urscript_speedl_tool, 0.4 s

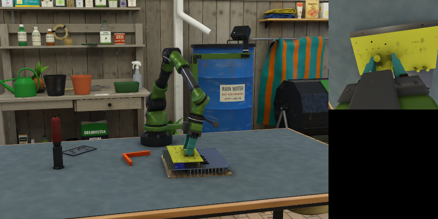R 93 431 1476, -25 97 -4, -16 0 99, 46. Camera 510, 0 17 99, 100 1 0

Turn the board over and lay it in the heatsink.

speedl(in_tool([-0.003, 0.000, 0.008, 0.00, 0.00, 0.00]), a=5)
rq_move(156)
